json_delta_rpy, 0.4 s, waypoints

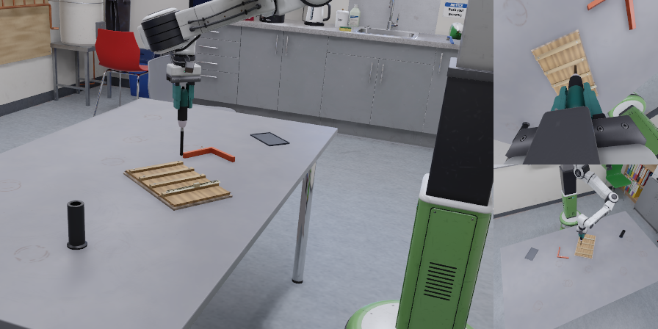R 733 -146 243, 0 0 -100, -68 -73 0, 30. Base. Camera -21 1425 682, 30 -89 -34, -94 -34 7

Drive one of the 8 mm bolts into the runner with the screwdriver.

{"arm": {"position": {"x": -41.1, "y": 127.4, "z": -15.0}, "rotation": {"roll": 0.6, "pitch": 0.5, "yaw": 8.3}, "grip": 0.00}}
